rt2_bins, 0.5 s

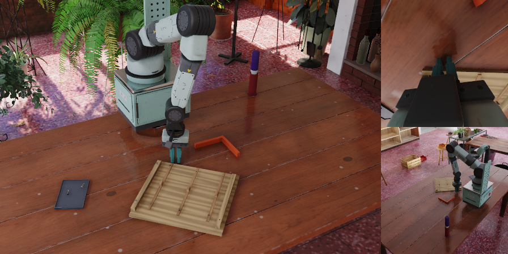R 281 -41 18, -6 4 -100, 53 85 0, 13. Camera 1553 -698 1068, -73 42 -54, 48 88 2

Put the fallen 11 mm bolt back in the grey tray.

0 128 128 126 128 128 128 221
